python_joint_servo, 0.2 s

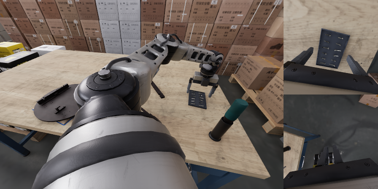R joints 130 41 -113 95 -68 85 45, 475 -192 293, 18 2 -98, 8 -100 0, 16. L joints 92 54 -112 54 -76 74 52, 516 486 43, 1 0 -100, 82 -57 1, 109. Torso joints 333. Base. Head 75 40. Camera 62 82 456, 20 74 -64, 97 -26 0
right.servo_j([2.271, 0.708, -1.966, 1.661, -1.180, 1.489, 0.780])
right.gripper.move(0.016)
left.servo_j([1.603, 0.951, -1.956, 0.937, -1.332, 1.292, 0.915])
left.gripper.move(0.109)
torso.move(0.333)
base.move(0.000, 0.000, 0.000)
head.move(1.310, 0.698)

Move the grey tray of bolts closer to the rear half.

left.servo_j([1.590, 0.946, -1.958, 0.940, -1.333, 1.284, 0.923])
